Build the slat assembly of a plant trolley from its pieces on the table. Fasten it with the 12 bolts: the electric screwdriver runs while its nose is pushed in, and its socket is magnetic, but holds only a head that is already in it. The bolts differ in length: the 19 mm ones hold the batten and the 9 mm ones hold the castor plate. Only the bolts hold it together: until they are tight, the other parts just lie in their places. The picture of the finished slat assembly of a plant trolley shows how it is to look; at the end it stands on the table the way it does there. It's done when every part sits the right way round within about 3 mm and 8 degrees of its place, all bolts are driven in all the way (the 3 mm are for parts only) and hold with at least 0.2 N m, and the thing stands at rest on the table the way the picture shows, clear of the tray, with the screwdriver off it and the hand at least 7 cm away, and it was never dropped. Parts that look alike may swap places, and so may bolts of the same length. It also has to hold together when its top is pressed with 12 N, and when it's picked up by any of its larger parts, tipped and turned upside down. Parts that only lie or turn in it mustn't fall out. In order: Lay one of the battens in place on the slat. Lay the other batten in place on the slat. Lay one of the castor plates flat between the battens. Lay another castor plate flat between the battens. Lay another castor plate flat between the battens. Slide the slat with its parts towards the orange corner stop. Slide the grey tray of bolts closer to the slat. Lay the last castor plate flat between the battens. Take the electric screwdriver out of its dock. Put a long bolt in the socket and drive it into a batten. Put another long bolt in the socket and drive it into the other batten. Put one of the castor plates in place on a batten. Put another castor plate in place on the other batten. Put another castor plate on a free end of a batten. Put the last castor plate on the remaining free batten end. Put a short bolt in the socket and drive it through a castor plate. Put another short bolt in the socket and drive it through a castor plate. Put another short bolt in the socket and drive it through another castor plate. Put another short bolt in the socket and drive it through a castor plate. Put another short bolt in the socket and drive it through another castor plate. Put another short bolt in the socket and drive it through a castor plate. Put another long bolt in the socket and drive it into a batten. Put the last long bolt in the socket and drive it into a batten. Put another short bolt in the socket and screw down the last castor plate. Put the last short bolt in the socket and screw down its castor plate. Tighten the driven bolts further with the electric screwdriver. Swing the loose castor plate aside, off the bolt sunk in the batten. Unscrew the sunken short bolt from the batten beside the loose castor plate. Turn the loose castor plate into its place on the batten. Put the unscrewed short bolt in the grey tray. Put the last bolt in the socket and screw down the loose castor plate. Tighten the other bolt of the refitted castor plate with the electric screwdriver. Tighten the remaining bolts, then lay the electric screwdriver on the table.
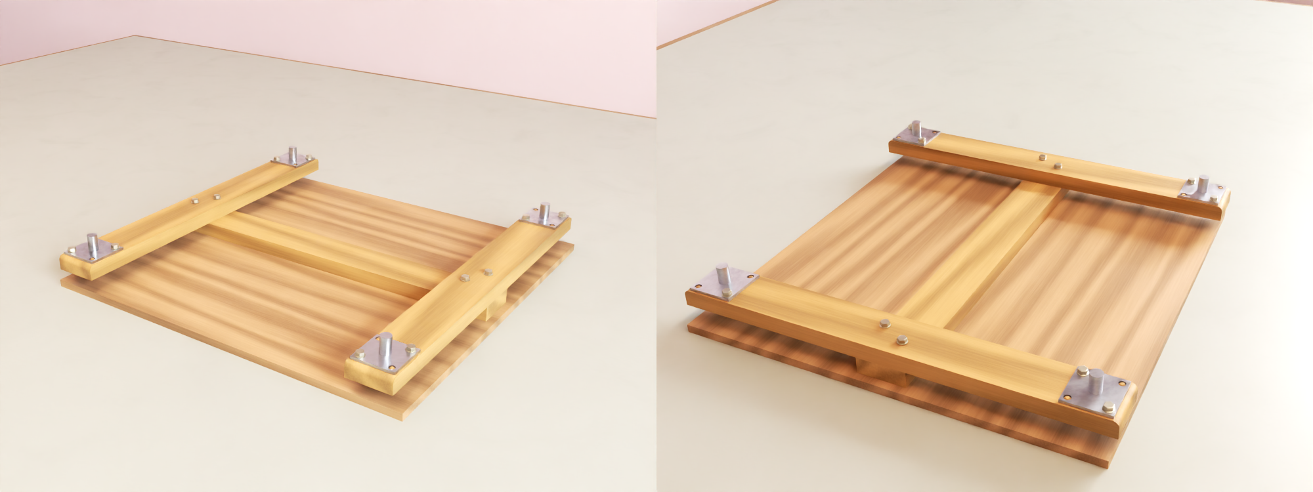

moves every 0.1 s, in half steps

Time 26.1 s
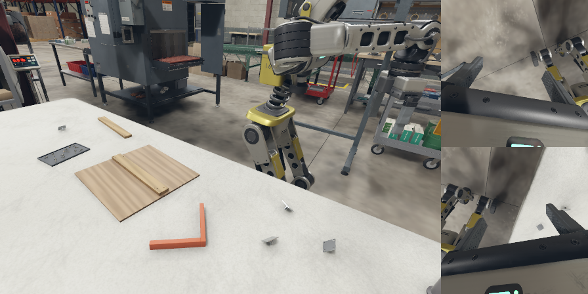C530 R614560392500600499490499400110e543512391 L708560503500600500403500475110e698513574

R484500495500504500500 L500500481500504500500 B506500483
R476502492500506500500 L500502474500506500500 B508500476
R473502495500506500500 L496500472500506500500 B511500469
R473500495500506500500 L495500474500506500500 B514500462
R474500496502506501500 L496500472500506500500 B516499456
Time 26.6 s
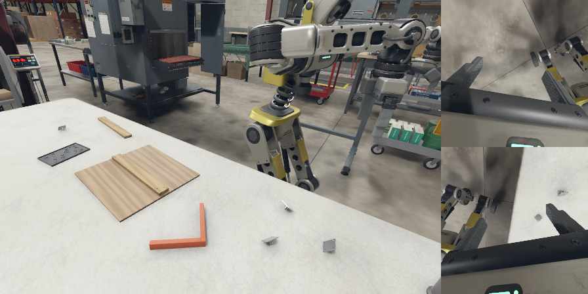C530 R598560385500600499475499403110e529514394 L709560479500600500400500491110e708511554

R473500498502506501500 L495500474500506500500 B518499450
R474500500500506500500 L491500476500506500500 B519499444
R477500500500506500500 L493500477500506500500 B521499438
R478500501500506500500 L492500479500506500500 B523499433
R478500501500506500500 L491500480500506500500 B525498429
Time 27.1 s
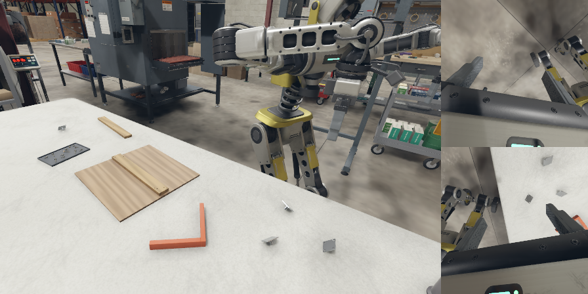C530 R571560379500600500449500414110e508517405 L703560439500600501402500519110e721510513

R481500505500504500500 L490500482 B526498425
R483500504500504500500 L491500485498504499500 B527498422
R485500505500504500500 L491500488498504499500 B528498419
R488500504 L494500491500504500500 B529498417
R491500504500502500500 L494500491 B529498415
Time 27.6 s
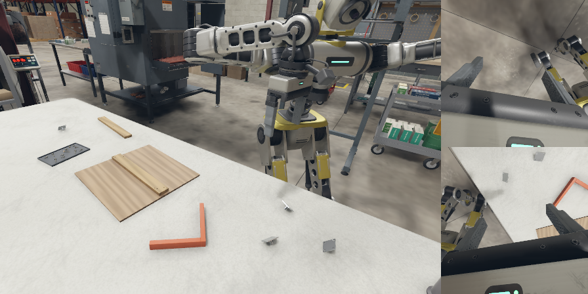C530 R542560379500600500426500433110e487519424 L686560398500600500412500547110e723509459

R492500505 L494500494500502500500 B529497414
R495500504500502500500 L495500497 B529497414
B530498414
B529498415
R503500499 L504500500 B529498417
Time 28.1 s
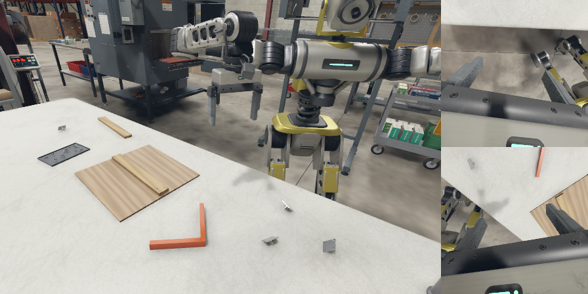C530 R509560390500600499407500463110e474520449 L650560356500600501434500575110e708509406

R502500497 L503498502 B528498420
R503500495502498501500 L505498503500498500500 B527498422
R505500491502496501500 L510500504 B525498425
R505500491 L511500505500496500500 B524498429
R506500490500498500500 L514500504 B523499434
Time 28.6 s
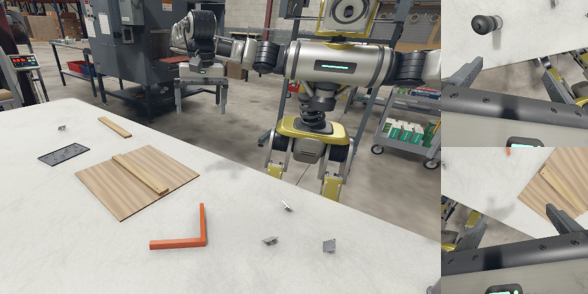C530 R488560403500600500401500489110e470519470 L616560334500600501455500589110e684509366

R508500486500496500500 L517500503500496500500 B521499439
R509500482500494500500 L520500503500496500500 B519499445
R509500482 L520500503500494500500 B517499451
R508500479500496500500 L521500504500494500500 B515500457
R508500479500494500500 L524500503500494500500e521498511 B513500463
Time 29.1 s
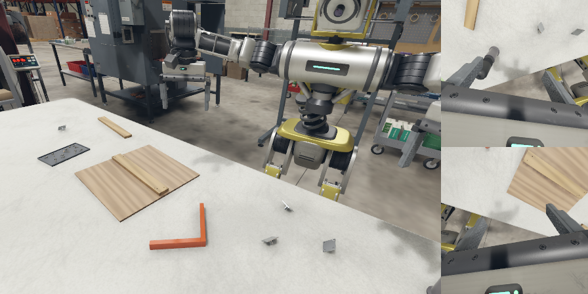C530 R477560411500600500400500503110e470517482 L594560325500600501468500595110e665510344

R509500477500494500500 L525500501499494502500 B511500470
R508500476500494500500 L525500501499494502500 B508499477
R507500474500494500500 L526500500500494500500 B505500484
R507498474500494500500 L528498501500494500500 B503500491
R510498473500492500500 L529498499500494500500
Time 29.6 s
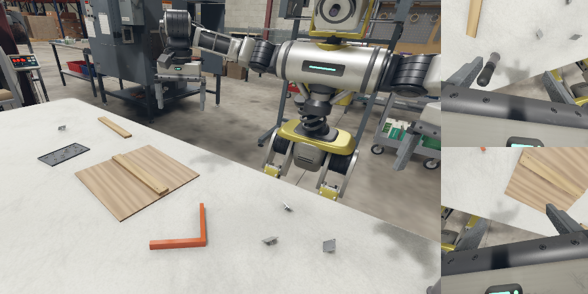C530 R475560410500600500400500504110e469514481 L590560323500600500470500595110e661511337

R509500475 L526500500500494500500
R506500483497496501500 L519500500
R504500490 L512500500500498500500
R502500497500498500500
R500500500e501492498
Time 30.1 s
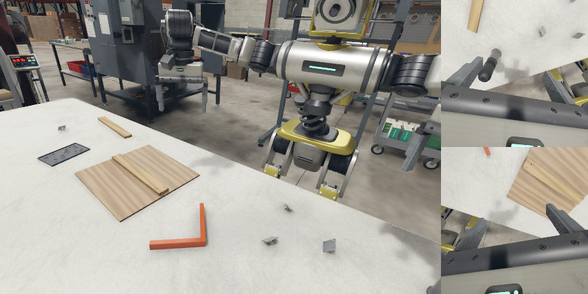C530 R476560406500600500400500500110e469513478 L595560322500600500467500594110e665513339

hold
hold
hold
hold
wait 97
L500502496499500502496
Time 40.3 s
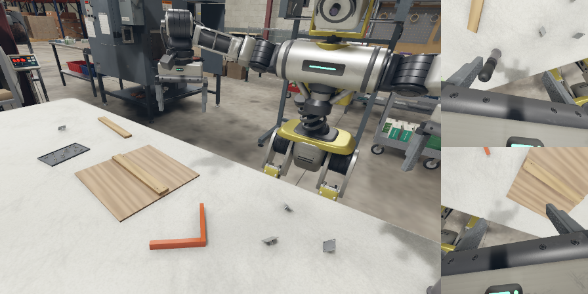C530 R476560406500600500400500500110e469512478 L595560322500600500467500594108e665513339

L498508487
L495516474499502506490
L491528454500504512500
L488538439498506518486
L486544428497508520500
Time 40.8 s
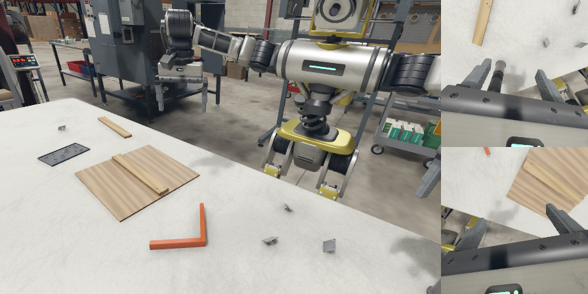C530 R476560406500600500400500500110e469512478 L593567311490599500470497595082e665516338

L485546422495508520486
L483546421494508522500
L488550424494508522491
L495554431494508525500e499522497
L505560439494508525500
